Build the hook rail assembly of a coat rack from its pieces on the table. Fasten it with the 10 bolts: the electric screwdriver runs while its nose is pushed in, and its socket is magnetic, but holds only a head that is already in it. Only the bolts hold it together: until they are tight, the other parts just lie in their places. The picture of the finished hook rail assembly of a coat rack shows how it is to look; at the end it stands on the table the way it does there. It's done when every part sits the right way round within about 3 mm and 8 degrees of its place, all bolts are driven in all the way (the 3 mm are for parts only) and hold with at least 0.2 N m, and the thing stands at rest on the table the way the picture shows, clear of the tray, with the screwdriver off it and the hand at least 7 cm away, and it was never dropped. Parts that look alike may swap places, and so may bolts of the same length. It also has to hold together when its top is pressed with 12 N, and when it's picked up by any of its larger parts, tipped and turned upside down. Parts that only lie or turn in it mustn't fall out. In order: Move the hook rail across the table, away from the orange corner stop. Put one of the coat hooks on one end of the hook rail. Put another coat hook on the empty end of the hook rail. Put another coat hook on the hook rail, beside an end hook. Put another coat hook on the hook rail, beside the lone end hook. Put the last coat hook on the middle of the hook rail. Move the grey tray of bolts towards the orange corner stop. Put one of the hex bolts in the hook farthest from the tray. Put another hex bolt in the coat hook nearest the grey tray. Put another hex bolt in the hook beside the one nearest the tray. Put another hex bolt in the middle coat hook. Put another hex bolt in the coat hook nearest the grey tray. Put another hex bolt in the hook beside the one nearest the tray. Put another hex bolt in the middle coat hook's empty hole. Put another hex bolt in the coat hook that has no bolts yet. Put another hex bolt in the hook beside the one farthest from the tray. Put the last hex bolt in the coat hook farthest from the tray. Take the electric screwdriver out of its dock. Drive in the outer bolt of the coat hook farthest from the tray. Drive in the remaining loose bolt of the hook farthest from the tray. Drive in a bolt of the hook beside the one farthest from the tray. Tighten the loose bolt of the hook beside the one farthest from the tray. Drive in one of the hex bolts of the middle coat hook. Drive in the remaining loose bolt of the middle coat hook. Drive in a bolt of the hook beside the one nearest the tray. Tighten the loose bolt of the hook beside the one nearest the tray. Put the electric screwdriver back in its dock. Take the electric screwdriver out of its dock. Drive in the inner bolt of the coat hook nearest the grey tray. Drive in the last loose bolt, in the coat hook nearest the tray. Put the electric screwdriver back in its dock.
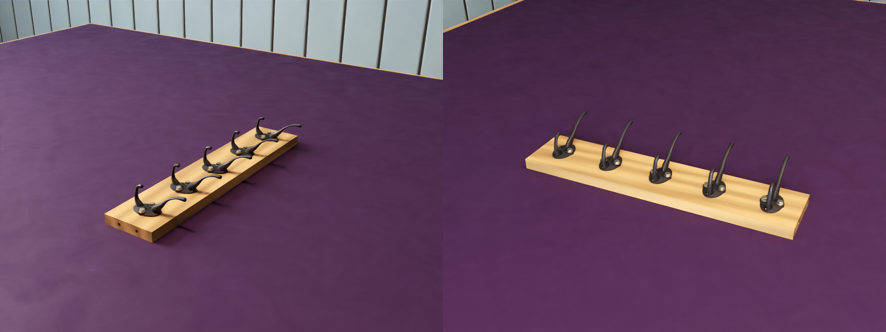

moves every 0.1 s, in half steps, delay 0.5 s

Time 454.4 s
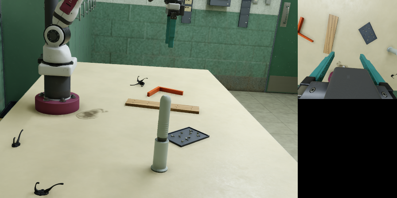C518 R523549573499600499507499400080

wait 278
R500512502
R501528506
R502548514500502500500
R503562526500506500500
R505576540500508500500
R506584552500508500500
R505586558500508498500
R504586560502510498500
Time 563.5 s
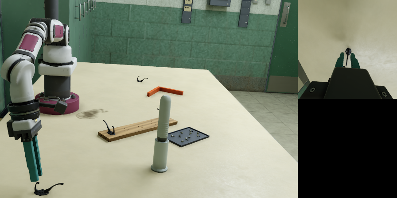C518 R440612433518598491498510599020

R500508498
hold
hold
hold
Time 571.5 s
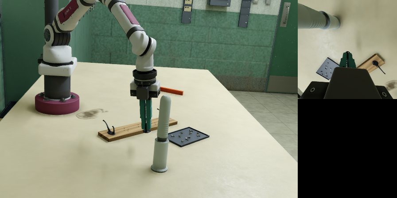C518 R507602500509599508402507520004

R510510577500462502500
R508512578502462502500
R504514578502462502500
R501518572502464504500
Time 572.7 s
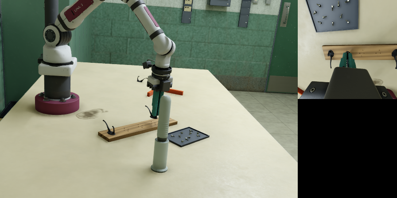C518 R516609548496599512416503446004

hold
hold
hold
hold
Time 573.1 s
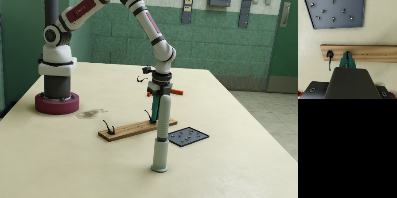C518 R516614550494599514418503443004

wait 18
R502502500
hold
hold
R500502498
hold
R502504498
hold
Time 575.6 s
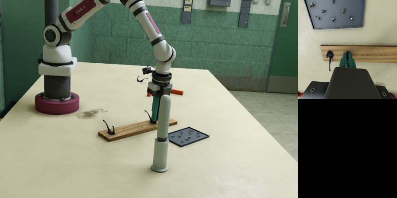C518 R516615550494599513418503443004

hold
R500504500
hold
hold
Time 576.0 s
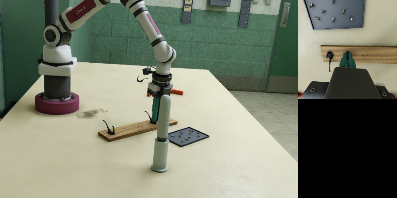C518 R516615550494599514418503443004

R502504502
hold
hold
hold
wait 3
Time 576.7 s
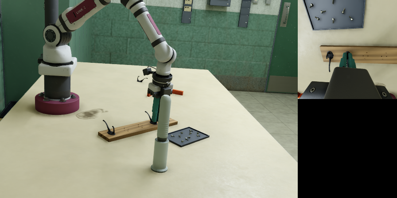C518 R516615550494599514418503443004

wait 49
R500504500500500500514
R500504500500500500511
hold
hold
R500496500
R500480502
R500464504500498498505
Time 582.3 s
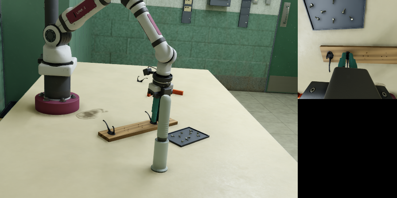C518 R517616550494599513418502443016

R505454509500492496500
R514454518497484494500
R526464531497474492500
R531478540499466492500
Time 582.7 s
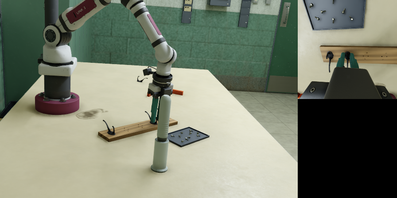C518 R517616550494599513418502443015

R532486546499464494500
R532488546499464494500
R530490549499462494500
R528490549499462494500
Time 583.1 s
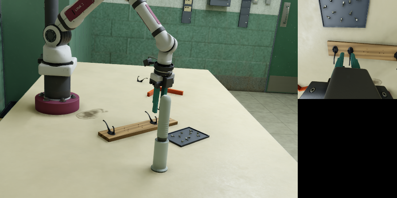C518 R519606553496599511423504437020

R526492549499462494500
R526494549499464494500
R525494553500464496500
R523492556500462496500
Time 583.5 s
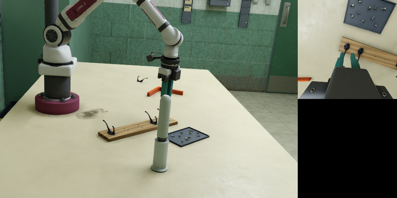C518 R525603562498600510440506421020

R523492558499462494500
R521494558499462494500
R517494558500462496500
R515496559500464496500
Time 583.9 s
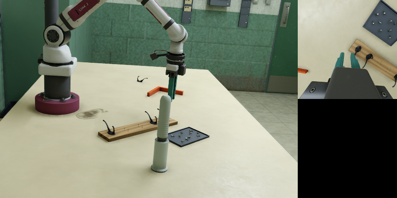C518 R530601573499600508464507407020

R513498559500464496500
R509498559501462496500
R510496561501462496500
R508496564499464494500
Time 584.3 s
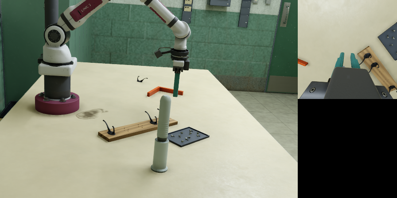C518 R535599587500600506495506400020

R506496564499464494500
R504498564500462496500
R502498566500462496500
R503498568500462496500
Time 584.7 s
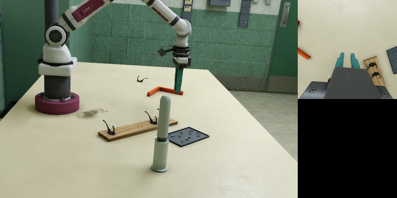C518 R538599600501600506522505403020

R501500568500462496500
R499502569500462496500
R494500567500464496500
R492500565500464496500
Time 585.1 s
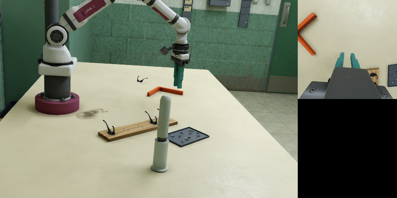C518 R538598614502600505548503412020

R490502568501462496500
R488500568501462496500
R486500568500464498500
R484502568500464498500
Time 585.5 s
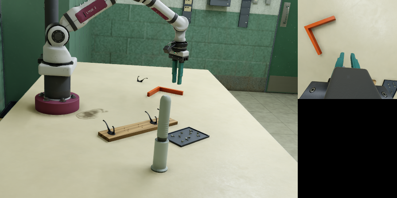C518 R538598628504600504570500429020

R482502567500462496500
R478502567500462496500
R476502567500462496500
R474504566500462496500
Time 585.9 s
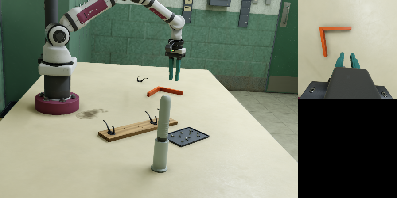C518 R535598643505600505587498451020

R472504564500462496500
R470504564500464496500
R468504565500464496500
R466504565500462498500
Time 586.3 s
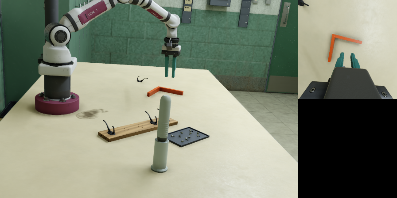C518 R530599657506600505597495476020

R462506565500462498500
R460506564501462496500
R460506564501462496500
R460504564500462496500
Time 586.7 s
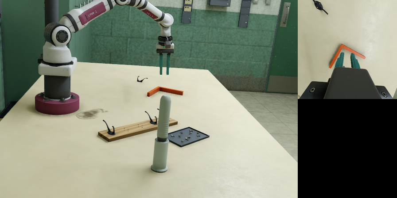C518 R524600670507600505600492504020

R455504562500464496500
R451506559500464498500
R449508557500462498500
R448510555500462496500
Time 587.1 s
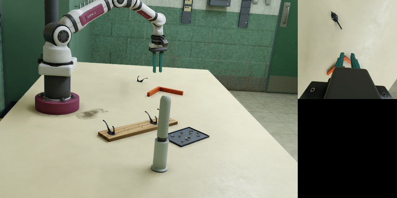C518 R515601683508599506595490531020

R450514553500464496500
R453518546500468498500
R464526537500474500500
R475528525498482500500
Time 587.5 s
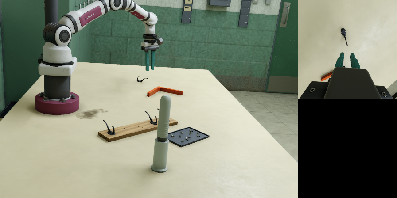C518 R505602696509599507582489556020

R488526514
R495520505
R500510502
hold
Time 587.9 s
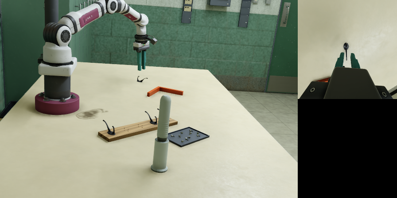C518 R495605706509599508566488574020

hold
R500500500
hold
hold
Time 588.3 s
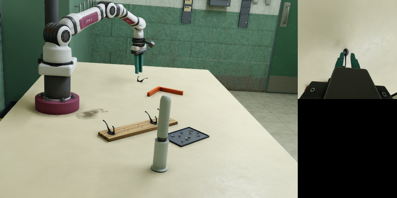C518 R492610708508599507561489578020

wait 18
R498510500500498500500
R498520500
R500526500
R500526500
R500522500
R500518500
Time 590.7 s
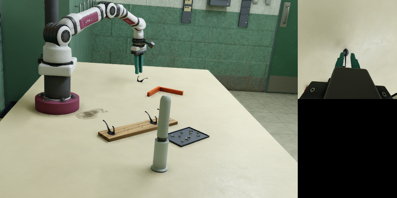C518 R493611708508599508561489578020

R502512500
R502508500
hold
R500502500
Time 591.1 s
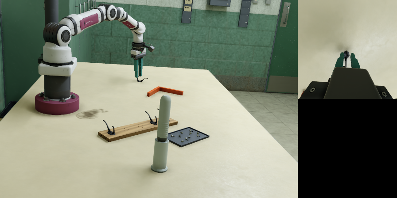C518 R492616708508599508561489579020

R500500500500500500480
hold
R500500500
hold
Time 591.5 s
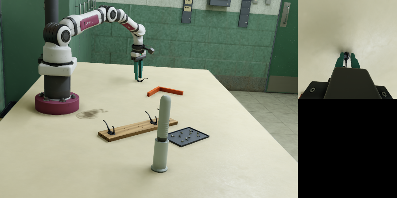C518 R493618708508599508561489579020

hold
hold
hold
hold
hold
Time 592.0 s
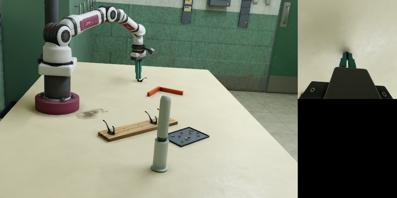C518 R493618708508599508561489579004

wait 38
R500500500
R502486500
R503472496502502500500
R516464484502510500500
R532466468502518500500
R550474451500526500500
R563480440500532500500
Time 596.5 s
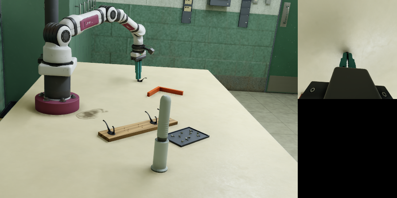C518 R493618708508599508561489579004

R568484433500536500500
R565486427500538500500
R561488424500538500500
R555490423500538500500
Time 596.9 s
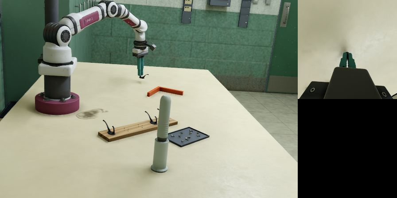C518 R496612705509599509566487574004

R551492421498538500500
R548494419498538500500
R544494416500538502500
R542494414500538502500
